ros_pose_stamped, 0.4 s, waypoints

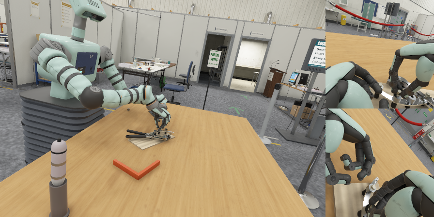R 580 -33 52, -1 1 -100, 99 13 -1, 3, tips 13 31 104, 20 47 105, 6 45 105. L 574 16 55, -22 -84 -50, -97 26 0, 5, tips 15 -27 90, 15 -52 92, 5 -36 62. Base. Camera 739 -944 449, -16 94 -30, 97 21 14
right_pose: {position: {x: 0.5801, y: -0.0325, z: 0.0517}, orientation: {x: -0.659, y: -0.752, z: -0.002, w: 0.007}}
right_gripper: {position: 0.0028}
right_thumb: {thumb_x: 0.0128, thumb_y: 0.0306, thumb_z: 0.1042}
right_index: {index_x: 0.0201, index_y: 0.0467, index_z: 0.1053}
right_middle: {middle_x: 0.0056, middle_y: 0.0454, middle_z: 0.1046}
left_pose: {position: {x: 0.5739, y: 0.0162, z: 0.0546}, orientation: {x: 0.528, y: -0.687, z: 0.306, w: 0.395}}
left_gripper: {position: 0.0047}
left_thumb: {thumb_x: 0.0147, thumb_y: -0.0270, thumb_z: 0.0902}
left_index: {index_x: 0.0150, index_y: -0.0521, index_z: 0.0917}
left_middle: {middle_x: 0.0053, middle_y: -0.0365, middle_z: 0.0624}
base: {forward: 0.0000, left: 0.0000, turn_left: 0.000}

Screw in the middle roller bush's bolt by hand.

right_pose: {position: {x: 0.5801, y: -0.0312, z: 0.0494}, orientation: {x: -0.763, y: -0.646, z: 0.000, w: 0.000}}
right_gripper: {position: 0.0004}
right_thumb: {thumb_x: 0.0128, thumb_y: 0.0346, thumb_z: 0.1032}
right_index: {index_x: 0.0191, index_y: 0.0448, index_z: 0.1043}
right_middle: {middle_x: 0.0057, middle_y: 0.0445, middle_z: 0.1046}
left_pose: {position: {x: 0.5742, y: 0.0167, z: 0.0545}, orientation: {x: 0.528, y: -0.687, z: 0.306, w: 0.395}}
left_gripper: {position: 0.0042}
left_thumb: {thumb_x: 0.0149, thumb_y: -0.0275, thumb_z: 0.0903}
left_index: {index_x: 0.0150, index_y: -0.0522, index_z: 0.0917}
left_middle: {middle_x: 0.0053, middle_y: -0.0366, middle_z: 0.0620}
base: {forward: 0.0002, left: 0.0007, turn_left: 0.000}
